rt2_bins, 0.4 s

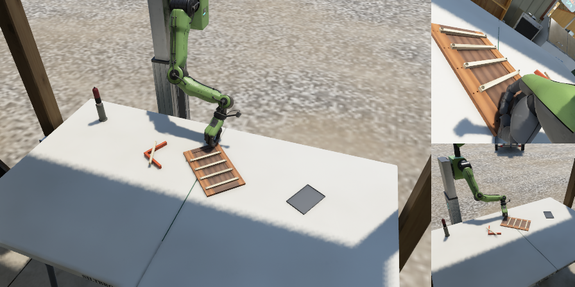R 358 -529 15, 0 -1 -100, -37 -93 1, 0, tips 15 39 105, 22 53 107, 6 44 76, -10 41 68. Base. Camera 821 -1827 1197, -25 72 -65, 95 32 -1

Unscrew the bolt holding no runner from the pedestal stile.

0 128 128 128 128 128 128 255 125 125 129 132 131 129 128 128 128 128 128 128 128 128 128
